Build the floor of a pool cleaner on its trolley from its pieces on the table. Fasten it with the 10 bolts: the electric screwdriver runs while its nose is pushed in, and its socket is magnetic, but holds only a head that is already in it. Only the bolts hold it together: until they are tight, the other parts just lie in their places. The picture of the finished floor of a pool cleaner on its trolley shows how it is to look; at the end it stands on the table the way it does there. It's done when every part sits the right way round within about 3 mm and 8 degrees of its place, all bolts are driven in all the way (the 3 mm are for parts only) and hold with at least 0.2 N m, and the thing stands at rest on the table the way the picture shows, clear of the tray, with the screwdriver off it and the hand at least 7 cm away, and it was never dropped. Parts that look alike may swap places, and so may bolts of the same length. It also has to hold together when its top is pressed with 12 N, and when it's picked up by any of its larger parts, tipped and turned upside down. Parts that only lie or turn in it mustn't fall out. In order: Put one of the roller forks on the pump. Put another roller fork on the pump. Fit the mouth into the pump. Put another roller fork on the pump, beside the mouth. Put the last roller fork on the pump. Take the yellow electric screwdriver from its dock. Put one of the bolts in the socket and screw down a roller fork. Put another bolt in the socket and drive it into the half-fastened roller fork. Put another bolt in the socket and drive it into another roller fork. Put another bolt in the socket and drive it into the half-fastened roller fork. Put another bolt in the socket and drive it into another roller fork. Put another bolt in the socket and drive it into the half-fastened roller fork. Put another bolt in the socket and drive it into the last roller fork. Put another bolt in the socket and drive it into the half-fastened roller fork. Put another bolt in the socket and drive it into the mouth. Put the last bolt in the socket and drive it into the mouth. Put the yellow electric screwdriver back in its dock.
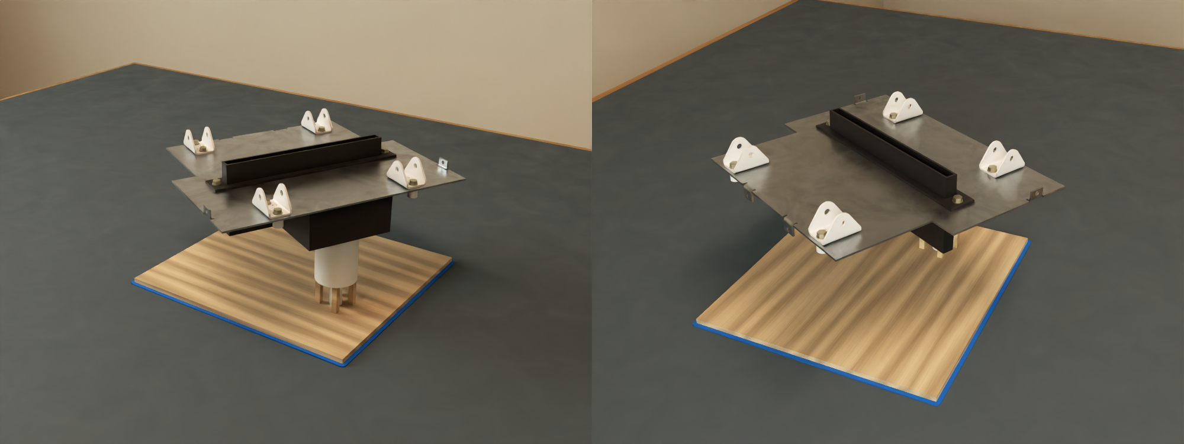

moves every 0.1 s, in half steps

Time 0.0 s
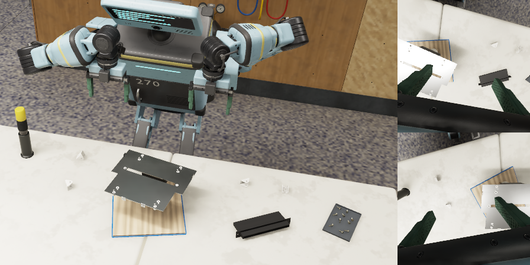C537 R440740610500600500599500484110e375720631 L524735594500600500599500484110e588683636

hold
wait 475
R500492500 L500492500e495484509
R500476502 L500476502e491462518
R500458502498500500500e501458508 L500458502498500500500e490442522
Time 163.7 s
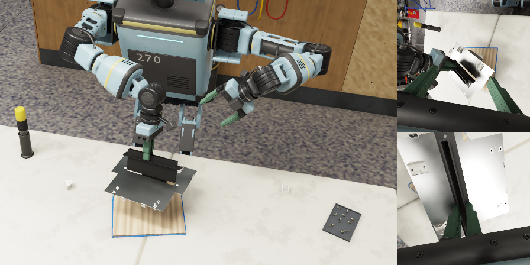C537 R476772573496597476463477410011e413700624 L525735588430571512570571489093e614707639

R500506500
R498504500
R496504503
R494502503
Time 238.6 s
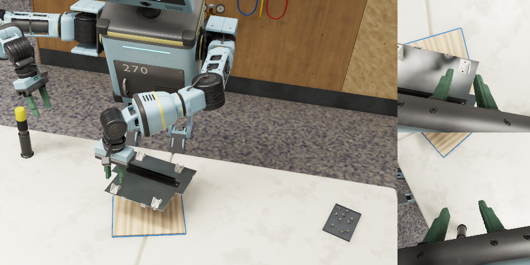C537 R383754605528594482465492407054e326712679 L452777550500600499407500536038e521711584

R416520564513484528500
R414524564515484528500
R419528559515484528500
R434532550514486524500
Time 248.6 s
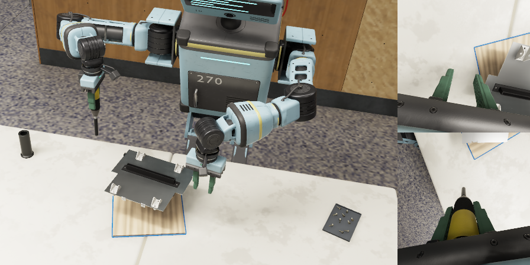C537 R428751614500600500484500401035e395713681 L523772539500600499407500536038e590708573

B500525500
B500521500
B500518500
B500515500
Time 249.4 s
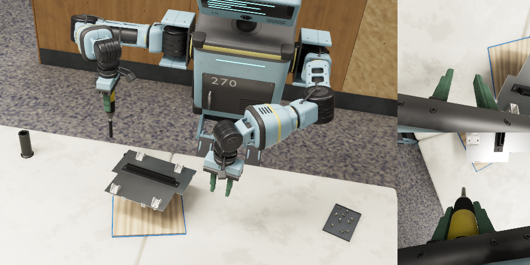C537 R440751612500600500484500401035e408713679 L534772537500600499407500536038e603708571

hold
hold
hold
hold
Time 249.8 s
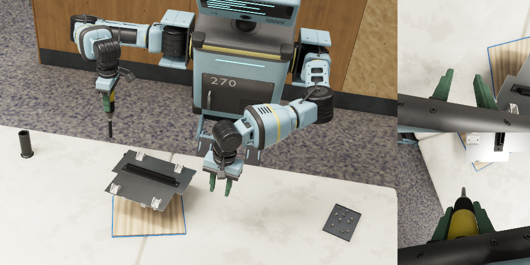C537 R440751612500600500484500401035e408713679 L534772537500600499407500536038e603708571

hold
hold
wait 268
L502500500500502500500
L513504502500510500500
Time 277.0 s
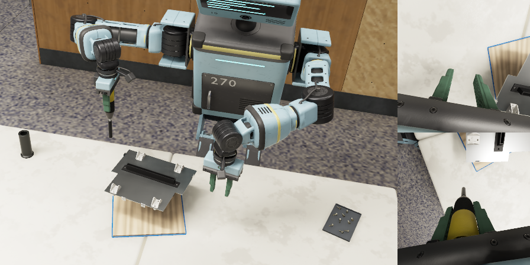C537 R440751612500600500484500401035e408713679 L534772537500600499407500537038e603708571

L527510503500520500500
L548518506500536500500
L565526509500552500494
L580532514500562500500
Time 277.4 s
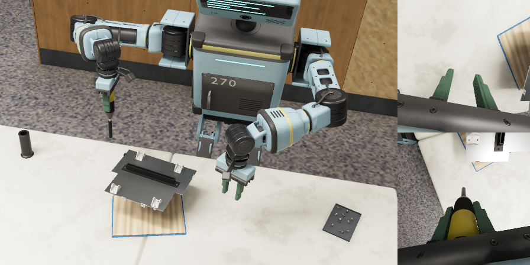C537 R440751612500600500484500401035e408713679 L546777539500600499423501564032e613710570

L588534517502570500500
L591532518502572500500
L590532517500572500495
L593532518500572498500
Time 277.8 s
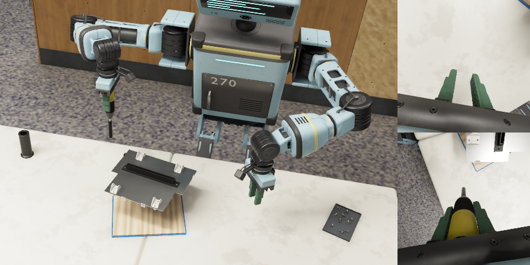C537 R440751612500600500484500401035e408713679 L566784543500600499467501595027e633713572

L593530518502572498500
L588532517502574500500e576506527
L586536517502574500494
L588536517500572500500
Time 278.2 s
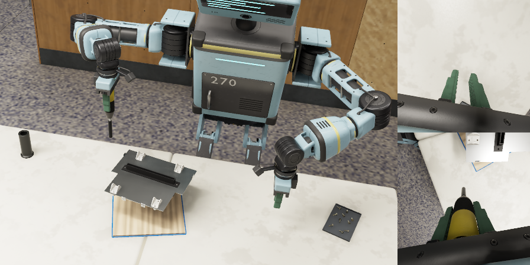C537 R440751612500600500484500401035e408713679 L585791546500600500522500598021e650715577

L590536517500572500500
L592534516500574500500
L592534516500574498494
L590534517502572498500e558504542
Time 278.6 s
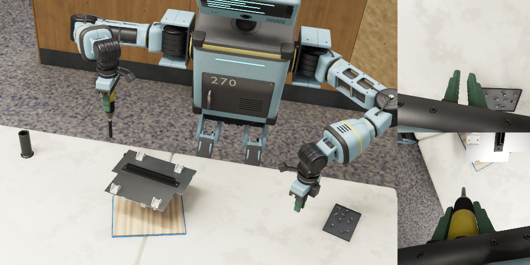C537 R440751612500600500484500401035e408713679 L605799550500600500570500571015e666718587

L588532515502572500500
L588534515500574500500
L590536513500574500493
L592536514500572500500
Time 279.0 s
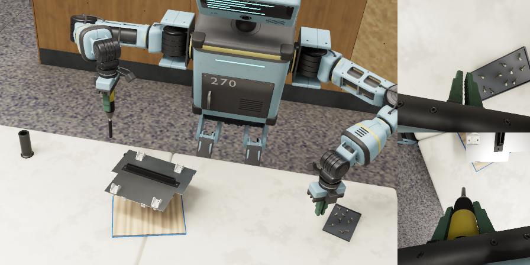C537 R440751612500600500484500401035e408714679 L624806553499600500597501524006e677719597

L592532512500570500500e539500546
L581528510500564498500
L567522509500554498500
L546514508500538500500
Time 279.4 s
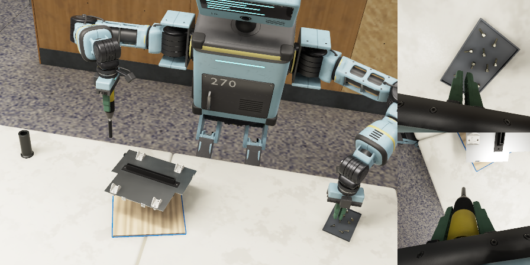C537 R440751612500600500484500401035e408714679 L641812555500600500598500481006e684720606

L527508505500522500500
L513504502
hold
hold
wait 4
